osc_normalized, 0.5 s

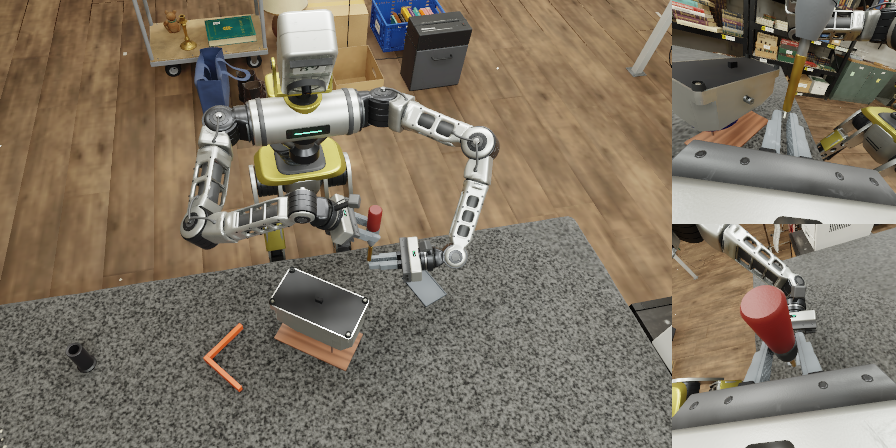R 431 96 330, 2 79 -61, 100 -2 -1, 32. L 433 110 190, -20 -97 -16, -98 20 -1, 9. Base. Camera 1125 -171 1316, -59 15 -79, 21 98 3

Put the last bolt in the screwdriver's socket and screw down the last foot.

[-0.012, -0.229, 0.275, 0.000, 0.000, 0.000, 1.00, 0.144, 0.174, 0.218, 0.001, 0.002, 0.015, 0.82, 0.000, 0.000, 0.000]
